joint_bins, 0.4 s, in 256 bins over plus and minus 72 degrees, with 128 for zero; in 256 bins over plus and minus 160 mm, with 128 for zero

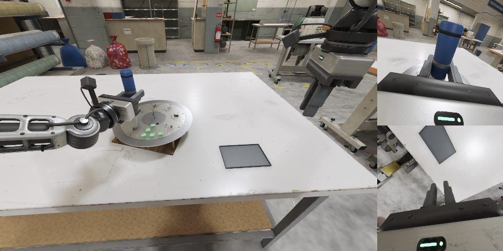R joints 110 62 -84 104 -74 111 -23, 399 -301 218, -1 0 -100, 93 -38 -1, 18. L joints 99 50 -118 113 -26 -46 -59, 590 137 179, 93 -36 0, -36 -93 0, 34. Torso joints 271. Base. Head -4 38. Camera 126 -6 397, 79 -6 -62, -7 -100 0

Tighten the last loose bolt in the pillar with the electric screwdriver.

128 128 128 128 128 128 128 41 128 128 128 128 128 128 128 0 128 128 128 128 128 128
